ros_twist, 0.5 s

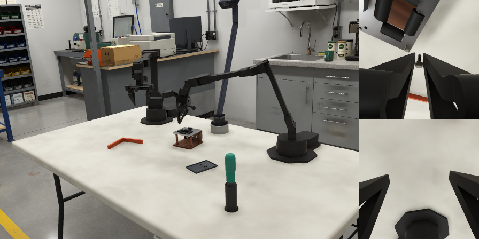R 307 -291 189, 1 1 -100, 60 -80 0, 62. L 306 6 141, 9 -31 -95, 83 55 -10, 8. Camera 1430 1217 632, -65 -70 -28, -72 69 -6

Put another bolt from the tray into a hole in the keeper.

right_twist: {linear: {x: 0.000, y: 0.000, z: 0.000}, angular: {x: 0.00, y: 0.00, z: 0.00}}
right_gripper: {position: 0.062}
left_twist: {linear: {x: -0.137, y: -0.081, z: -0.055}, angular: {x: -0.40, y: -0.36, z: -0.45}}
left_gripper: {position: 0.000}
